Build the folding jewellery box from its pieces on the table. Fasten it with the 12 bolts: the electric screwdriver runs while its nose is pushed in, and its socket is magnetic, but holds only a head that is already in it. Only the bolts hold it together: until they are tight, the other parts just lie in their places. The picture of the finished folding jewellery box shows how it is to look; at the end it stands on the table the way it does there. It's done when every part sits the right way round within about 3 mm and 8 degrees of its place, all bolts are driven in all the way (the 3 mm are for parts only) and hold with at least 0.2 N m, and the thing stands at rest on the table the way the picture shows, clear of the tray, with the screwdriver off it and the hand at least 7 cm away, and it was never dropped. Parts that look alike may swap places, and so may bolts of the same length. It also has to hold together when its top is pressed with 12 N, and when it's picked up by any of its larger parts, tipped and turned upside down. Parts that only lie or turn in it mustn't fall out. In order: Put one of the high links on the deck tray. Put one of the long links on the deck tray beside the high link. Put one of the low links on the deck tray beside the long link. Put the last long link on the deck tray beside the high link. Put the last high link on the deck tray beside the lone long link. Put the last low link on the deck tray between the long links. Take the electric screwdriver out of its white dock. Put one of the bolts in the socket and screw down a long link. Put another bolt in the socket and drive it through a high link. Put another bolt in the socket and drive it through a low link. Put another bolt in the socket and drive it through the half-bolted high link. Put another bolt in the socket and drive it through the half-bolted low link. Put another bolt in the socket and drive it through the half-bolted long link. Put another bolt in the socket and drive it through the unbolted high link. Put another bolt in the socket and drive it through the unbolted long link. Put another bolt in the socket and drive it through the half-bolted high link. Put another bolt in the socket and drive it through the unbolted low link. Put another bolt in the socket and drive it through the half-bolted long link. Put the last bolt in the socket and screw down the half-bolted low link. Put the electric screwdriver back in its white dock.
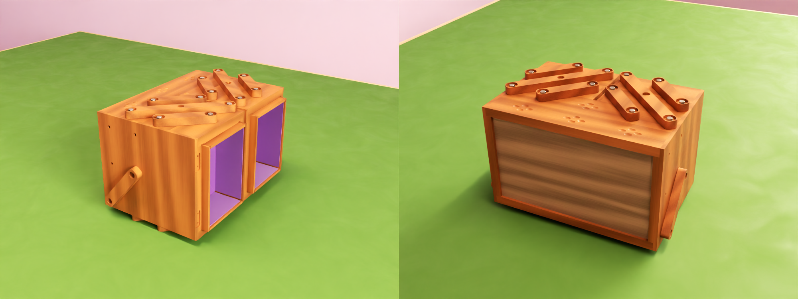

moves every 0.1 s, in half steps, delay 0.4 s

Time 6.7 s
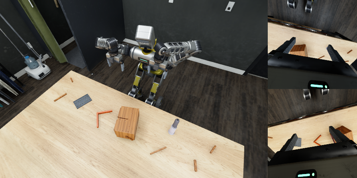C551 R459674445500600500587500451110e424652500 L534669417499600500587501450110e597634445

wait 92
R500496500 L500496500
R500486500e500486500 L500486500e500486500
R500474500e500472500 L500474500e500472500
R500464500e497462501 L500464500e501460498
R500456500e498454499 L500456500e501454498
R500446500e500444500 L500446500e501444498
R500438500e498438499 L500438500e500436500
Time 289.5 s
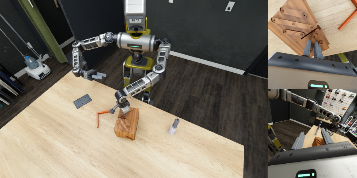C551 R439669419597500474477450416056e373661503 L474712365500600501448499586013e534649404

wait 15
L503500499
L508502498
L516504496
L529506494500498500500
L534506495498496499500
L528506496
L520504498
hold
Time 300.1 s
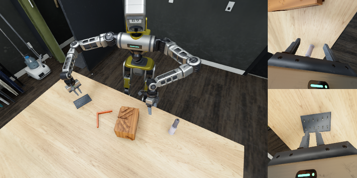C551 R370728424510599497426506433021e373657496 L528710369507594467556523580080e587640410

R502510501 L574524474491550469500e537502532
Re500496500 L563520461492540474500
L546510451495524485500
L530504455497510493500
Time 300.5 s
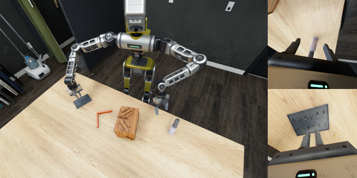C551 R367740424500600500421500439017e374661492 L545715367510589456587513548080e600642417

L515504467
L505500480
L501498491500500500500
hold
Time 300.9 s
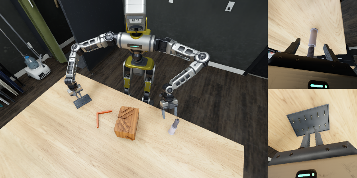C551 R367740424500600499421500439017e374660492 L557719358512585449597501524080e605641422

hold
hold
hold
hold
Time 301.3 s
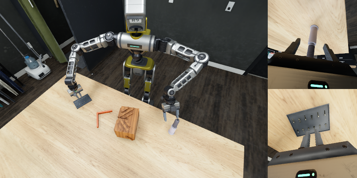C551 R367740424500600500421500439017e374661492 L558719355512585449597500523080e604641421

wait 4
L500502500500500500494
L502502497
L506500490500500500482
L510500476
L512500465501500498490
L514500462
L513500463
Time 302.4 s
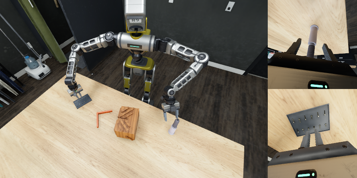C551 R367740424500600499421500439017e374661492 L558719354512585449597500523074e604641421

L510500468
L508500475
L504500481
L503500488
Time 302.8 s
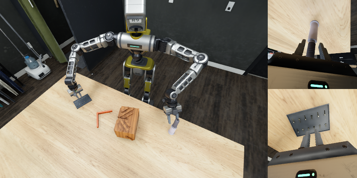C551 R367740424500600500421500439017e374661492 L561719348513585449597499523046e602641420

L501500494
hold
hold
L500500500500500500460
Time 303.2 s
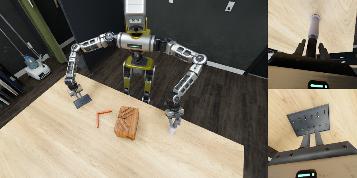C551 R367740424500600500421500439017e374661492 L563719342513585449597500523046e600642418

L500500500500500500460
L500500500500500500460
L503500499500500500490
L503500499500500500490
L503500499500500500490
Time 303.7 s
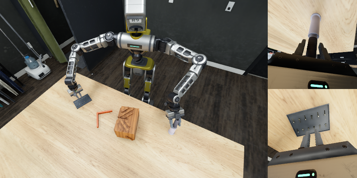C551 R367740424500600500421500439017e374661492 L563719341513585449597500523046e600642418

hold
hold
hold
hold
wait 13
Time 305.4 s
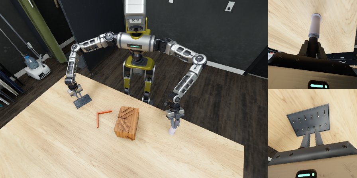C551 R367740424500600500421500439017e374661492 L563719341512585449597500523030e600642418

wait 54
L503496499
R510498499500502500500 L503482499
R524496498500504500500 L503462499
R539496498500506500500 L500440500
R548502498500508500500 L498422499
R546512497500506500500 L498406499
R536520498500504500500 L498400499
R519522500 L495402501
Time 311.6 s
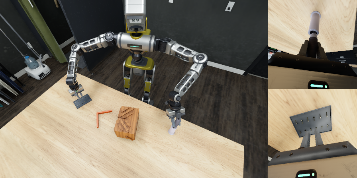C551 R370740424500600500420500440017e374660492 L563714341512585449597500523030e601640419

R504520500 L485408505500502500500
R500510500 L458420512500506500500
L430432519500512500500
L413444524503518499500e466464482
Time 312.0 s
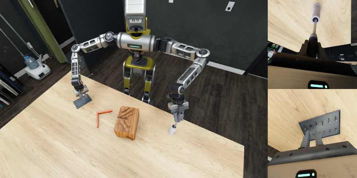C551 R379743423500600500417500444017e374662491 L563693341512585449597500523030e603635422

L405454527503520499500
L404464528503522499500
L403470530503522502500
L404472531502522501500
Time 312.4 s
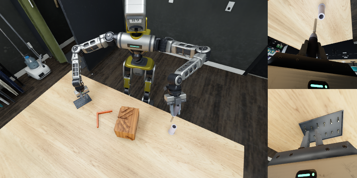C551 R379745423500600500417500444017e375663490 L552677344509586449599500516030e601629421

L405474534500524500500
L401478532502524501500e449476483
L398480530502522501500
L397482531500522500500
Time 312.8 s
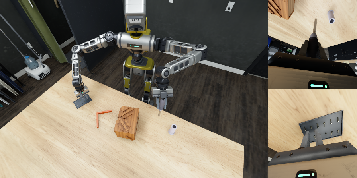C551 R379745423500600500417500444017e375662490 L530669350500587450600500500030e592623417

L395484535499522502500
L396486533499522502500
L397488531499524502500
L396490533499524502500e430488493
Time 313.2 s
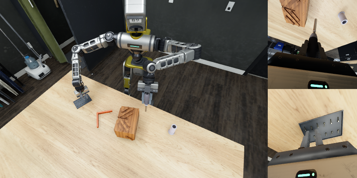C551 R379745423500600500417500444017e375663490 L508665357492587452598500482030e581618412

L395492535499522502500
L396494537496522502500
L396502537496522502500
L399508535496522502500
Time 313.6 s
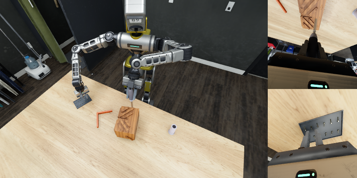C551 R379745423500600500417500444017e375663490 L485662364483587454594500465030e566616409

L406516532497518501500
L427526524497512501500
L451536515499508502500
L477534507
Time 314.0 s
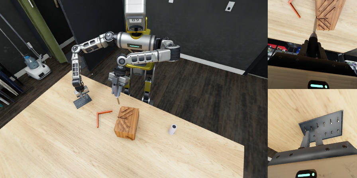C551 R379745423500600500417500444017e375662490 L462662372474586456587500450030e549615408

L495524501
R500500500 L500510500
hold
hold
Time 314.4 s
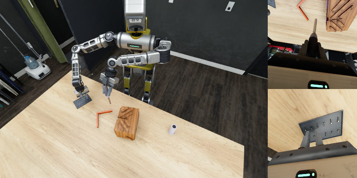C551 R379745423500600500417500444017e375662490 L448669376470585457582500443030e536619408

hold
hold
hold
hold
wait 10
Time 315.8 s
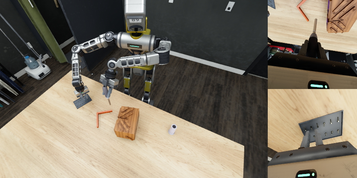C551 R379745423500600500417500444017e375662490 L447671376470585457582500443030e535620408

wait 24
R500504500500500500493
R500510500
R502514501498498499500
R500516500
R500516500500498500500
R501512498
R501506498
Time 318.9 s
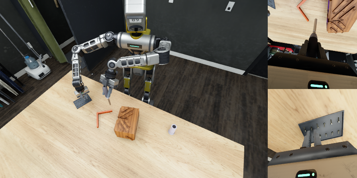C551 R379746423500600499417500444010e375663490 L447671376470585457582500443030e535620408

hold
hold
R500500500500500500496
hold
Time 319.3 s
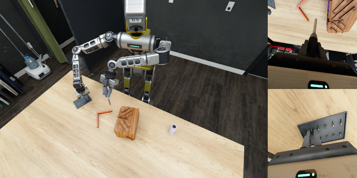C551 R380749423500600499418500443010e375664489 L447671376470585457582500443030e535620408

hold
hold
hold
hold
hold
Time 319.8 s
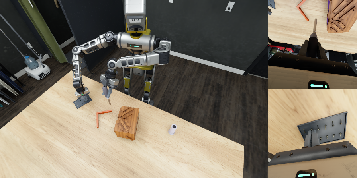C551 R380749423500600499418500443003e376664489 L447671376470585457582500443030e535620408

R504500498
R507500492
R507500492
R503500495
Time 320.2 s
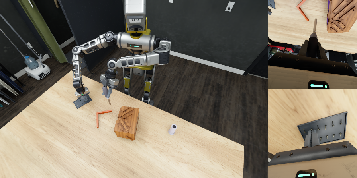C551 R380749423500600499418500443003e376664489 L447671376470585457582500443030e535620408

R502504497
R501506498
hold
R502506501500500500495
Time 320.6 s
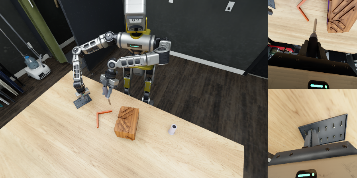C551 R381749422500600499418500443003e376665488 L447671376470585457582500443030e535620408

hold
hold
hold
hold
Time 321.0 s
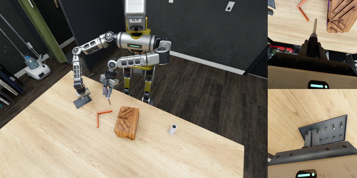C551 R381750421500600499418500443003e376665487 L447671376470585457582500443030e535620408

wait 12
R499498502
R499484502
R509464494496500495500
R524446484492498490500
R544446470483496482500
R565456455470496472500
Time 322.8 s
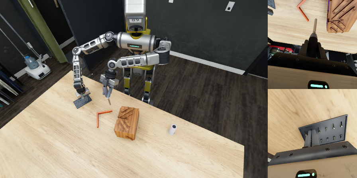C551 R381749422500600499418500443002e376665488 L447671376470585457582500443030e535620408

R577466446464494467500
R581472444462494466500
R581474444461494465500
R582476445461494465500
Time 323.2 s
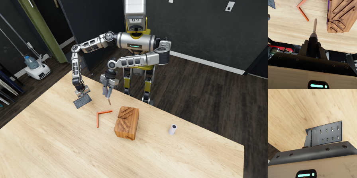C551 R388738417510599489419502441002e375662490 L447671376470585457582500443030e535620408

R583478443461496465500
R583480443460496466500
R581480446460496466500
R579478450460496466500
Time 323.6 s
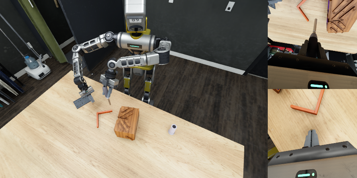C551 R406732405536586464423505436002e375664493 L447671376470585457582500443030e535620408

R578474451460496469500
R581472451460498469500
R578466451460498469500
R570460454460500469500
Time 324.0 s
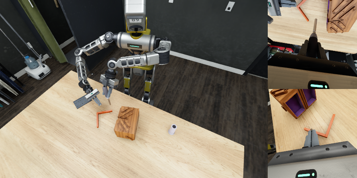C551 R424727393557559443427505432002e377672491 L447671376470585457582500443030e535620408

R553452462468500476500
R537448473479500485500
R522454483490500494500
R510468492497500498500
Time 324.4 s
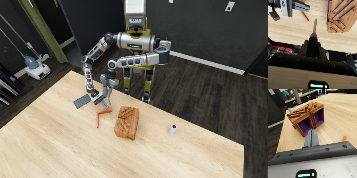C551 R441720382569525432429502429002e387688489 L447671376470585457582500443030e535620408

R503484499
R502494501
hold
hold
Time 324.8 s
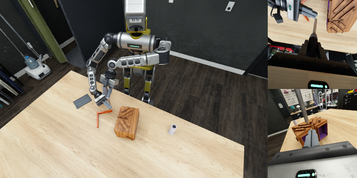C551 R448710377570509429429500430002e395697486 L447671376470585457582500443030e535620408

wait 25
R500498500
R500496500
R501490503
R502482504
R502480504
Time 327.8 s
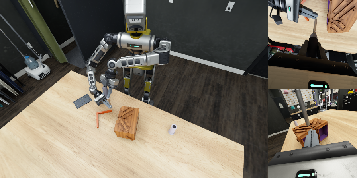C551 R448709377570509429429500429002e394696485 L447671376470585457582500443030e535620408

R502482504
R501484503
R499488502
R500486500
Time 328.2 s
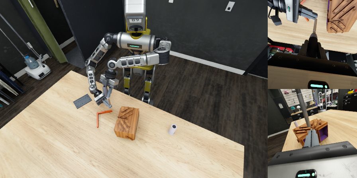C551 R449707377570509429429500430002e393695486 L447671376470585457582500443030e535620408

R501484498
R501482498
R500484500
R502488501
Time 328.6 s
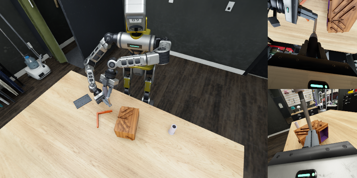C551 R449704378570510429429500430002e391693486 L447670376470585457582501443030e535620408

R500492500
hold
R500500500
R500504500
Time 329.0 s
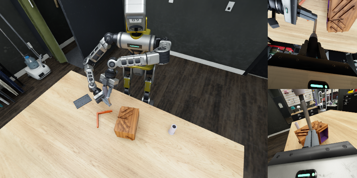C551 R449702378570510429429500429002e390691486 L447670376470585457582500443029e535620408

R500506500
R500508500
hold
hold
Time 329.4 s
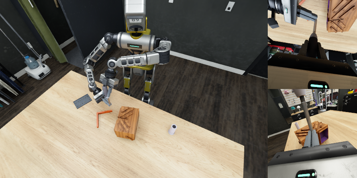C551 R449702378570509429429500430002e390691486 L447670376470585457582500443030e535620408

hold
hold
hold
hold
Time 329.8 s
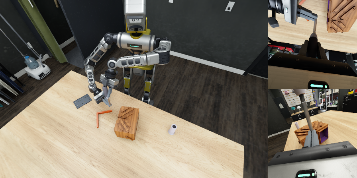C551 R449704378570509430429500429002e391693486 L447671376470585457582500443030e535620408

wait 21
R500500500498500499514
R500500500498500499511
R502502501
L500498500
hold
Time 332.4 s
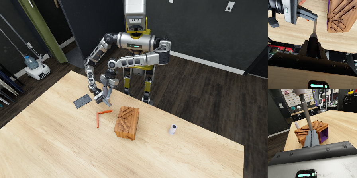C551 R449704378570509429429500429006e391693486 L447671376470585457582500443030e535620408

R500502500
R497504505 L500492500
R489506514e489494514 L500480500
R473508526503500502500 L512466500
R455512536510500506500 L532456501
R439518543518500513504 L559458498e556470501
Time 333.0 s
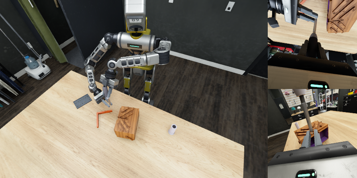C551 R449704378570508429429500429013e392693486 L447671376470585457582500443030e535620408

R427526547530500523500 L583476498500498500500
R420528547539502528500 L597494498500496500500
R418526544542504530500 L603508499
R416528543542504530500 L602518501500498500500
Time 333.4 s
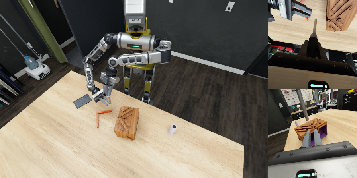C551 R443706383570512430429501430013e387690491 L451665376470585457582500443030e539618408

R412530545542504530500 L596530500500496500500
R409534546542506530500 L579540501
R410534541541506532500 L556548501
R411534540541506532500 L533544499
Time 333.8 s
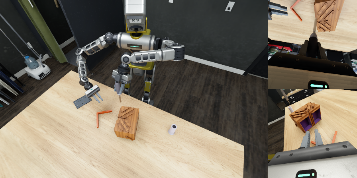C551 R426711393563543436427505431017e376672497 L471663376470585457583500444030e558615408

R409534539541508532500 L514534499501498498500
R412538538540508534500 L503520499
R414544537540506534500
R417548534538506534500
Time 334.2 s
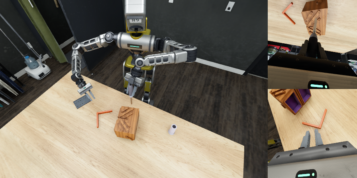C551 R406718402547574453423508437017e373662498 L488671376471585456584500446030e575620409

R423554531536508533500
R437558527532506529500
R459558517521504520500
R479552508510502511500
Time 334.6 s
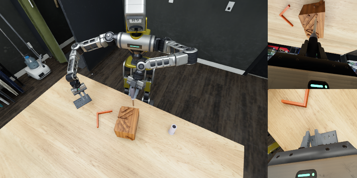C551 R386727410523594477418506444017e374661494 L490676376472585456584500446030e576622409

R491540504
R497524501
hold
hold
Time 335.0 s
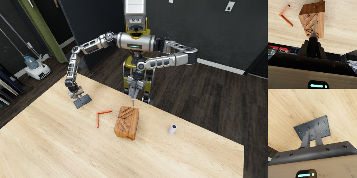C551 R372739416502600498414501449017e376664486 L490676376472585456584500446030e576622409

hold
hold
hold
hold
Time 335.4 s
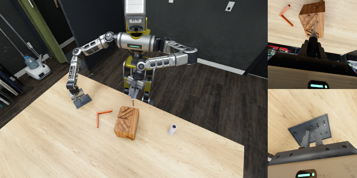C551 R371745416501600499414500449017e377666485 L490676376472585456584500446030e576622409

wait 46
R500502500500500500493
R499508502 L500502500
R499514502502502501500 L500508500e497496501
R497516501 L498514499
R497516501 L497516498
R499514502 L498518499
R502508501 L498516499
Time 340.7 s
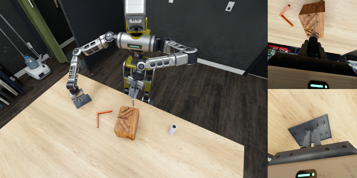C551 R371745416501600499414500449009e377666485 L490676376472585456584500446030e576622409

R500504500 L500512500
R500500500499500502497 L500508500
L500504500
R500500500 L498502499
